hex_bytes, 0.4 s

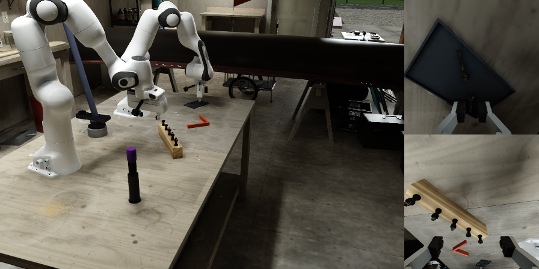R -239 574 1515, 8 98 16, -90 0 43, 80. L -5 713 2214, 0 100 0, 0 0 100, 18. Camera 1511, 1 40 92, 100 -2 0

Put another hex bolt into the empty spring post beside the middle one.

8018008008008008000008067F484A800800800C7B
